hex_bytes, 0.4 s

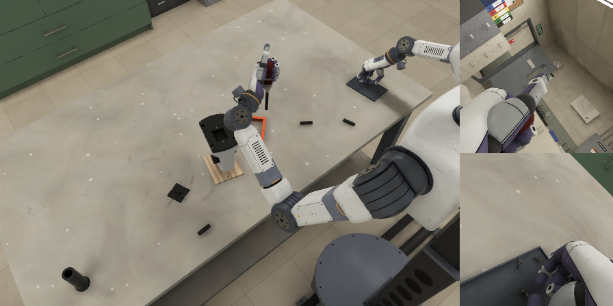R 532 1151 1165, -5 99 -9, -95 -2 30, 1, tips 18 35 106, 18 59 108, 6 43 74, -10 40 66, -21 39 59. L 125 741 844, 95 -18 27, 30 16 -94, 0, tips 68 -94 79, 22 -39 77, 5 -36 73, -11 -33 68, -29 -43 73. Base. Camera 1165, -5 81 58, 100 6 0

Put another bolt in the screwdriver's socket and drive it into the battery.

8327EF8B07EE7FC8E8FDD800800800800800800800800800800800800800800800800800800800800800FFF800800800800800800800800800800800800800800800800800800
